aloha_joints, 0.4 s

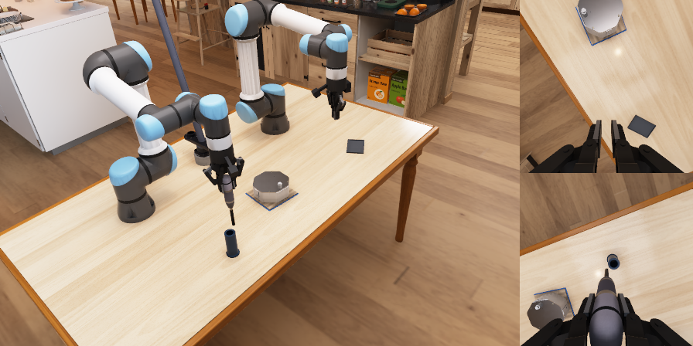R joints -3 -4 103 100 89 17, 526 -306 284, 1 1 -100, -34 -94 -2, 31. L joints 3 0 97 97 90 -117, 540 261 301, 1 -1 -100, -87 50 -1, 13. Camera 1403 -985 1093, -59 56 -58, 72 69 -8
[0.054, -0.005, 1.696, 1.691, 1.572, -2.041, 0.16, -0.050, -0.065, 1.797, 1.739, 1.556, 0.302, 0.36]

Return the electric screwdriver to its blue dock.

[0.054, -0.005, 1.695, 1.690, 1.573, -2.040, 0.16, -0.100, -0.045, 1.866, 1.828, 1.560, 0.253, 0.25]
